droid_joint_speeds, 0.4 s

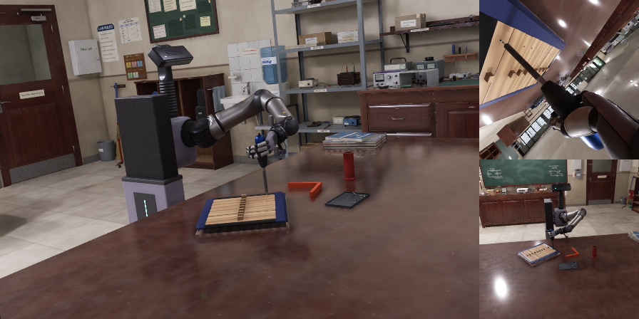R joints 124 41 -96 94 -20 -53 15, -126 -539 184, -68 70 -23, -70 -71 -11, 0, tips 13 40 102, 18 49 103, 4 36 103, -10 40 100. Torso joints 606. Base. Camera -1496 -1586 526, 76 61 -20, 60 -79 -11

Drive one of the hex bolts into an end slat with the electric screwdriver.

[-0.01, 0.00, 0.02, 0.00, 0.00, 0.00, 0.01, 1.00, 0.000, 0.000, 0.000, 0.000, 0.000, 0.000, 0.000, 0.000, 0.000, 0.000, 0.000, 0.000, 0.000, 0.000, 0.000, 0.000]
